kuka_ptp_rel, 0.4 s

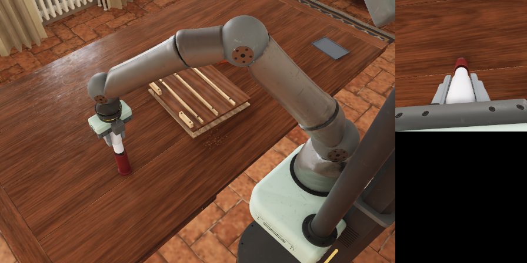R joints -40 38 1 84 -7 53 45, 511 385 171, 12 0 -99, -1 -100 0, 34. Torso joints 488. Base. Camera -118 625 963, 47 -43 -77, -68 -74 0

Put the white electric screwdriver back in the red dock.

PTP_REL {A1 0.19, A2 0.33, A3 0.11, A4 -0.37, A5 0.18, A6 0.31, A7 -0.23}
GRIP(68.8)
